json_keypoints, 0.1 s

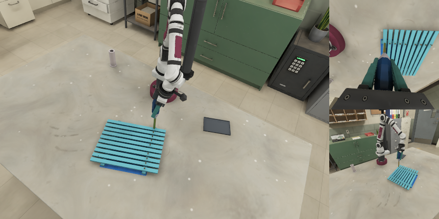R 273 112 160, 9 -24 -97, 94 34 0, 34. Camera 809 435 902, -59 -30 -75, -54 84 9
{"arm": {"points": [262.1, 140.6, 275.6, 247.6, 103.0, 159.5, 298.0, 121.4, 159.6]}}

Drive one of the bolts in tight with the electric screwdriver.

{"arm": {"points": [262.1, 140.5, 275.8, 263.3, 108.8, 159.6, 282.1, 115.7, 159.7]}}
